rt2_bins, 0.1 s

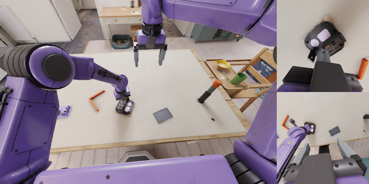R 483 -78 378, 0 0 -100, 0 -100 0, 94. L 497 68 43, 0 0 -100, -31 95 0, 3. Base. Camera 123 -6 652, 59 -5 -80, -8 -100 0

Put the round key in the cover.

0 128 128 128 128 128 128 0 129 128 126 128 128 128 255 128 128 128
